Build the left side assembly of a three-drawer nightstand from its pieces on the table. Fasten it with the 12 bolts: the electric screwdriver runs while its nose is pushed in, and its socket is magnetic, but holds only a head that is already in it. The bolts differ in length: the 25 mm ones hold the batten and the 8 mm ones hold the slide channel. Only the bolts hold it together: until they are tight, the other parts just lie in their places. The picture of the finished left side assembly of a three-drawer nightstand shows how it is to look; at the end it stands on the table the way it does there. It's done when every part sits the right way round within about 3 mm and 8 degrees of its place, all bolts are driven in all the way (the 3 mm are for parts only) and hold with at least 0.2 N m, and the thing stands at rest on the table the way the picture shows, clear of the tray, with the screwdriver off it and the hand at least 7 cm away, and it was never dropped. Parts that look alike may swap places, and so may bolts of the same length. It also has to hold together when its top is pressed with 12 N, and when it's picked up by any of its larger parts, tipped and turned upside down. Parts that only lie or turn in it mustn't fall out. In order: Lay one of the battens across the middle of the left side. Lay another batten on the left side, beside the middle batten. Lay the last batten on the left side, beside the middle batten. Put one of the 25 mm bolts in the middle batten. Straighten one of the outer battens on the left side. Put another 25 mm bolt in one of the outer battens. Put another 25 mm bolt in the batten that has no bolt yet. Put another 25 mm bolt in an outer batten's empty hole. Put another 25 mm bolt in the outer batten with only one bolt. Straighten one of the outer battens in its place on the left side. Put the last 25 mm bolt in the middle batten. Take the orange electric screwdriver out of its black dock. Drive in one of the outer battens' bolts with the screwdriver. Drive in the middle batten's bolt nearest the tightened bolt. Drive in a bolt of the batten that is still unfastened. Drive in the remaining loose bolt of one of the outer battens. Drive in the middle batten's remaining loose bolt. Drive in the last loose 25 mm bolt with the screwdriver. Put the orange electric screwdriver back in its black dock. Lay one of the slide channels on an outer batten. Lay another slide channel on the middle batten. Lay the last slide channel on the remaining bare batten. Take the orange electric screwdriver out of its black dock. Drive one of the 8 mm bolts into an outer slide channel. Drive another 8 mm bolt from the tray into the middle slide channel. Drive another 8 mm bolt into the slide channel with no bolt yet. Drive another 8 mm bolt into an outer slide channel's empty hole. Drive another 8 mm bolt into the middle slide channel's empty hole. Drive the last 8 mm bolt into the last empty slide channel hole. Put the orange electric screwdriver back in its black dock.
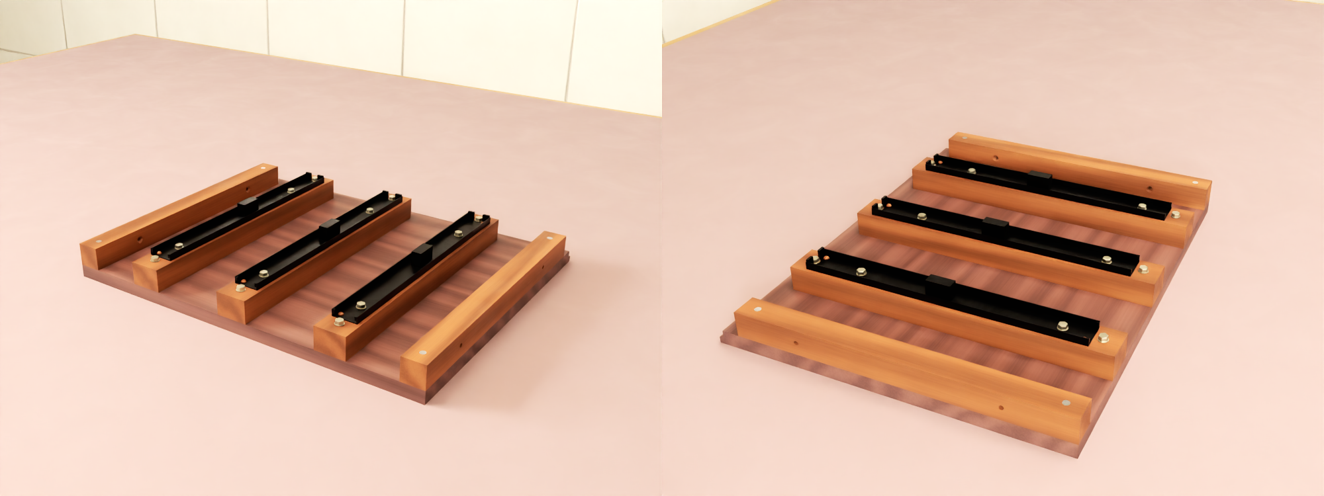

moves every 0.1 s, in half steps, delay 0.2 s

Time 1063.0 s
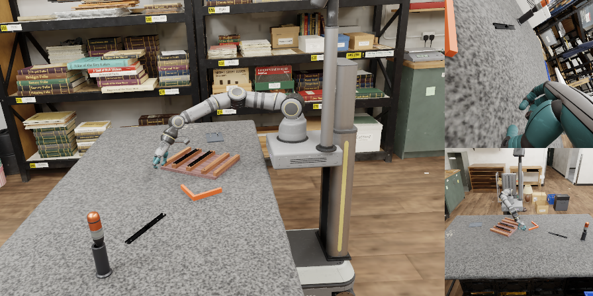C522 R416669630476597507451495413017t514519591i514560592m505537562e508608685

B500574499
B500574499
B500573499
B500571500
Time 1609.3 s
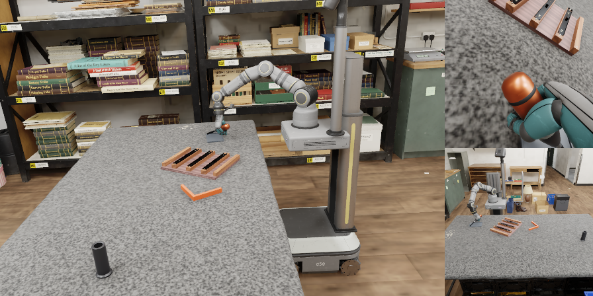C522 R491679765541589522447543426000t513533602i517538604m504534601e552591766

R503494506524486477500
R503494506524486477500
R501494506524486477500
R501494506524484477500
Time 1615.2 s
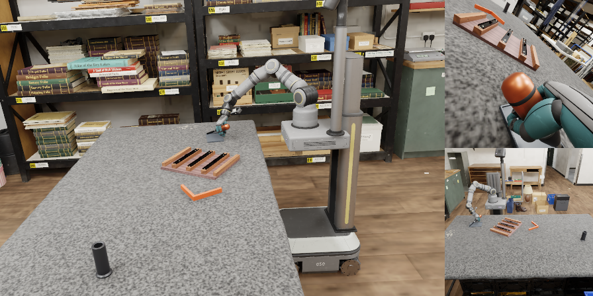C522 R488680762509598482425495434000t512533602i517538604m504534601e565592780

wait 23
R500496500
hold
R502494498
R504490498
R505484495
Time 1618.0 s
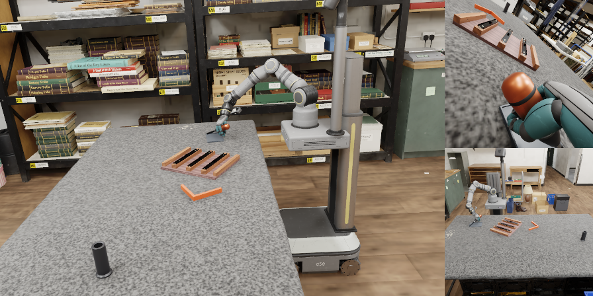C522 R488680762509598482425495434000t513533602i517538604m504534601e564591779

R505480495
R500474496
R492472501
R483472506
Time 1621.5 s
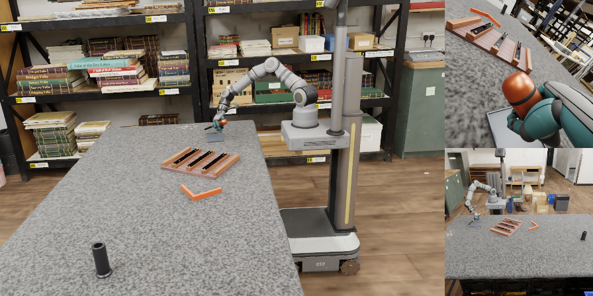C522 R484673763509598482425495434000t513533602i517538604m504534601e563589777

hold
hold
hold
hold
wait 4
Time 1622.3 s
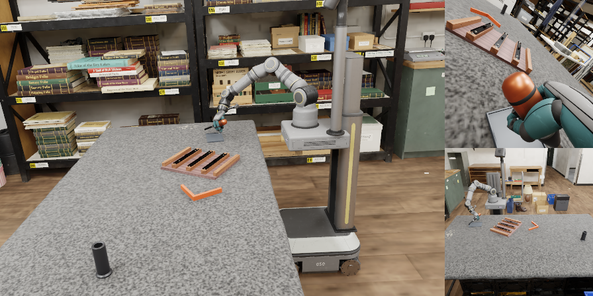C522 R484673763509598482425495434000t513533602i517538604m504534601e563589777

hold
hold
hold
hold
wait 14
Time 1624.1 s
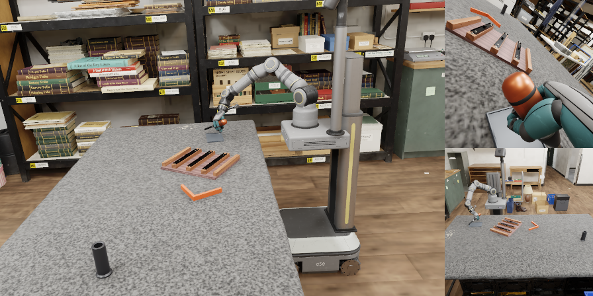C522 R484673763509598482425495434000t513533602i517538604m504534601e563589777

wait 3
R500496500
R498490498500500498500
R498480496500502498500
R494470487498504496500
R491462475495506493500
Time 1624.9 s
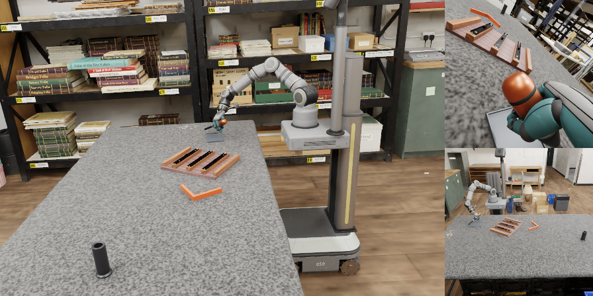C522 R484672762510598482425495434000t513533602i517538604m504534601e563589777

R485458457493510489500
R479460444488512485500
R478464432486514482500
R477468426484516480500
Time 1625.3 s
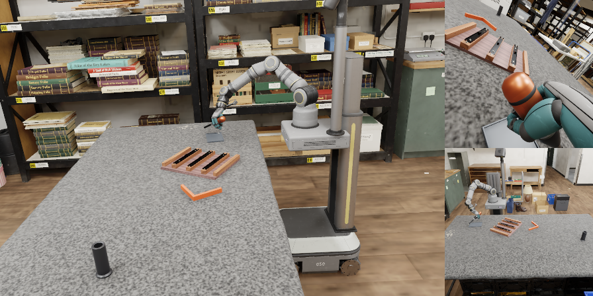C522 R483667758513597478422496437000t513533602i517538604m504534601e563586774

R475470424484516480500
R475472422482516482500
R475470422482516482500
R475470420480516482500
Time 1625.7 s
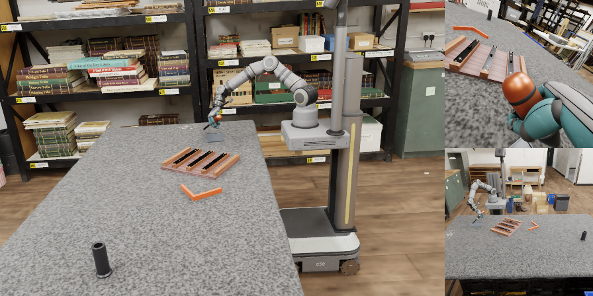C522 R479662746521593469417500444000t513533602i517538604m504534601e560585770

R475470422480516482500
R475472420480516484500
R477472422480516484500
R477472422480516484500
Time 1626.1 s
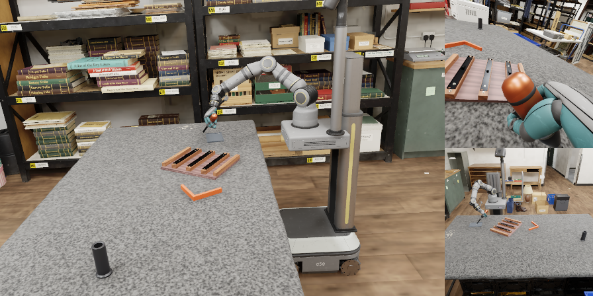C522 R475658734527586457413503451000t513533602i517538604m504534601e556585766

R477474424478514484500
R475476424478514486500
R475478426476514487500
R477480426477516489500
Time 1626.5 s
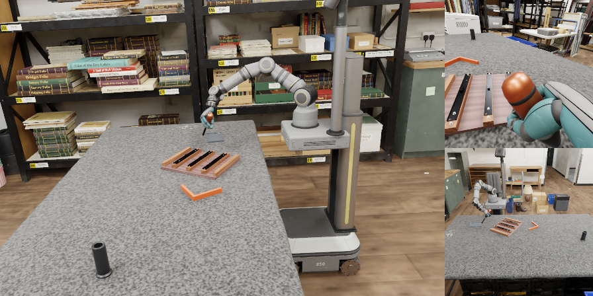C522 R472654721530578445410506458000t513533602i517538604m504534601e553586762

R477480426477516489500
R475478424477514489500
R475478424477514491500
R475480424477514491500
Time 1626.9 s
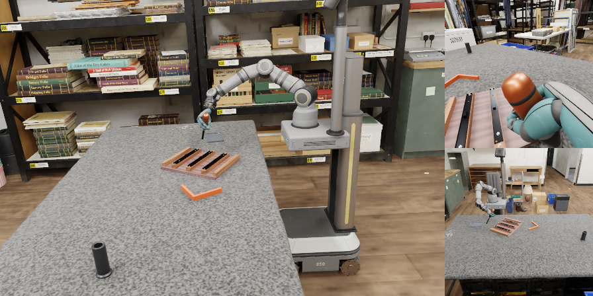C522 R468651709531568434407507464000t513533602i517538604m504534601e550588759

R475480424477514491500
R477480422475514493500
R479482422475514493500
R479484424475514493500
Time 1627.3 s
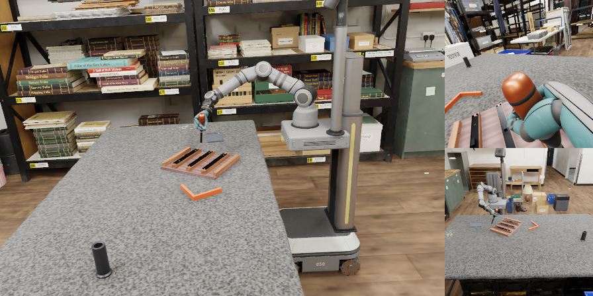C522 R464647696529557423405508470000t513533602i517538604m504534601e547591756

R479486424475514495500
R479488424475514495500
R479488422473514497500i498479487
R479488420473514497500
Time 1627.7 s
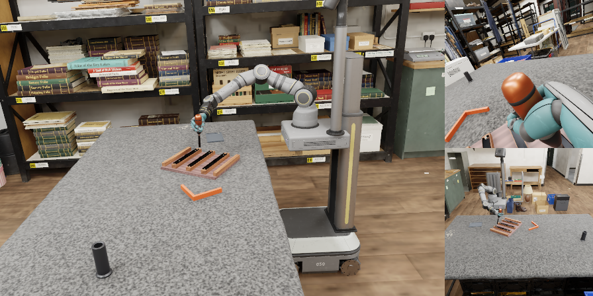C522 R460645684525545414403508476000t513533602i517538604m504534601e544594754

R479486420474514499500
R479484424474514499500
R482484428476512499500
R483484438480510500500
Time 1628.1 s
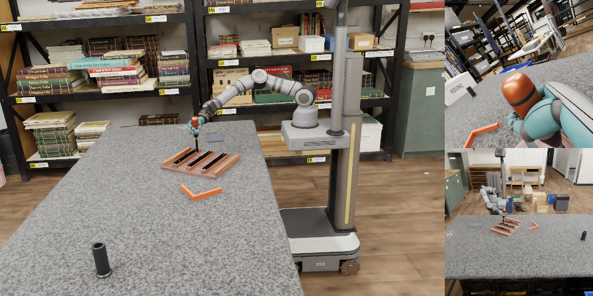C522 R457643671520532407402507482000t513533602i517538604m504534601e540600751

R486486451484508500500
R490488467490506501500
R496492482494504501500
R497492492
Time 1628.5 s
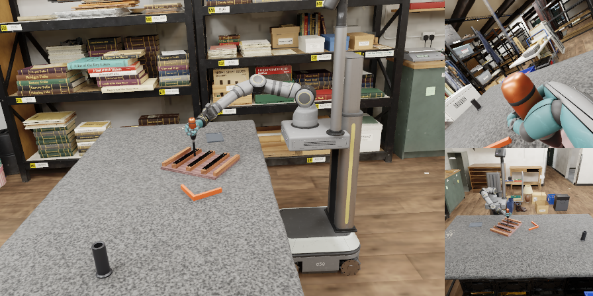C522 R454641661515521403401506486000t513533602i517538604m504534601e538606747

hold
hold
hold
hold
hold
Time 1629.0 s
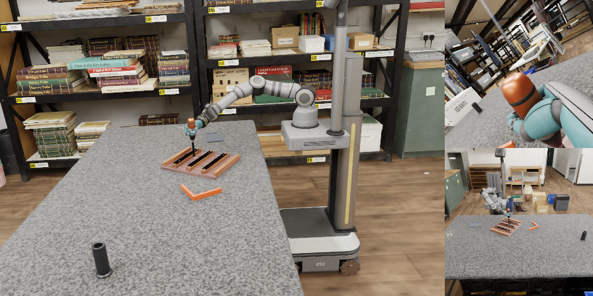C522 R453640659514519403401505487000t513533602i517538604m504534601e537608747

hold
hold
hold
hold
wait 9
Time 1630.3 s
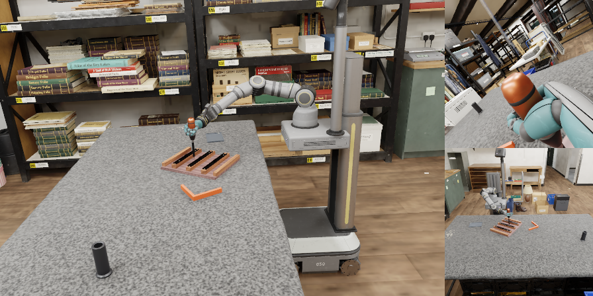C522 R453640659514519403401505487000t513533602i517538604m504534601e537608747

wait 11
Rt506519492
R502498500
R502500496i498478486
R503502488
R501504478
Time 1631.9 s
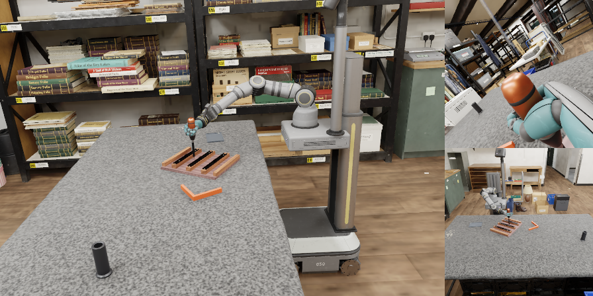C522 R453640659514519403401505487000t513533602i517538604m504534601e537608747

R501508474
R499510476
R498512482
R499510492
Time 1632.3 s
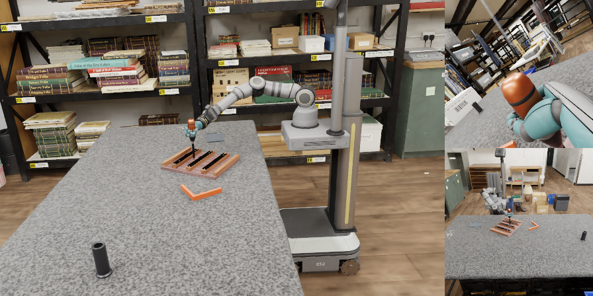C522 R454641656514519403401505487000t513533602i517538604m504534601e537609745

hold
hold
R500500502
R500500502502500498500
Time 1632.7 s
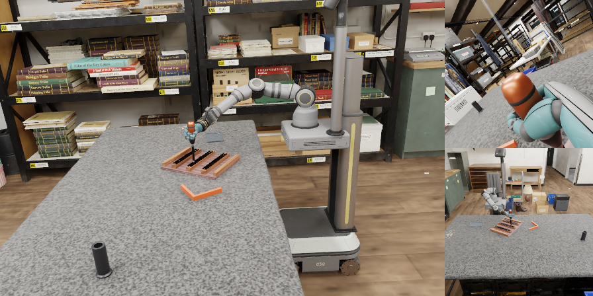C522 R453643654514519403401505487000t513533602i517538604m504534601e536611743

hold
hold
hold
hold
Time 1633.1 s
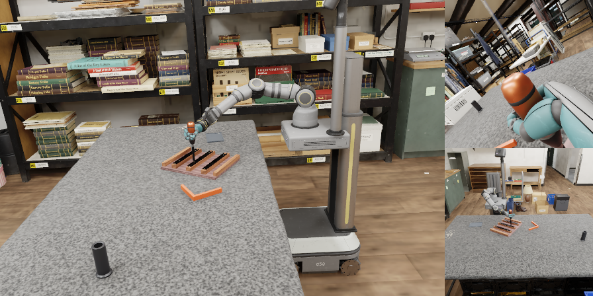C522 R453643654514519403401506487000t513533602i517538604m504534601e536611743

hold
hold
hold
hold
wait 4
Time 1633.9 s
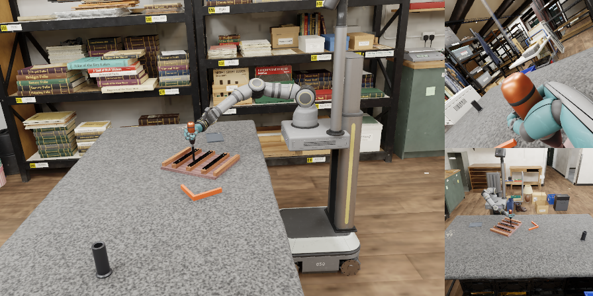C522 R453643654514519403401506487000t513533602i517538604m504534601e536611743

R500498500
hold
R500500498
R498502498
hold
R498502500
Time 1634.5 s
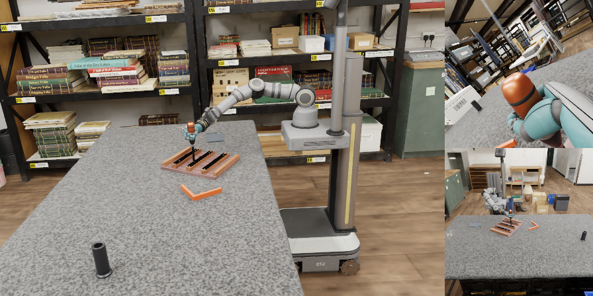C522 R453643654514519403401506487000t513533602i517538604m504534601e536611742

R500502500
R500502500
R500502500
R498502500
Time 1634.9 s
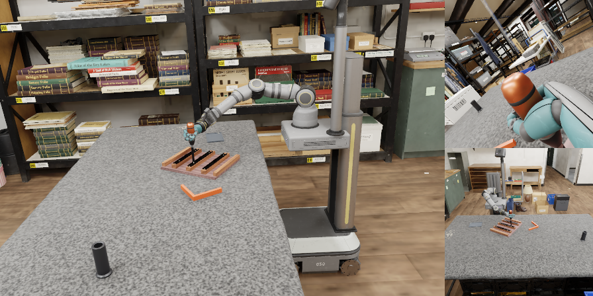C522 R453644654514519403401506487000t513533602i517538604m504534601e536611742

R496502500
R494502501
R494502503
R496502502
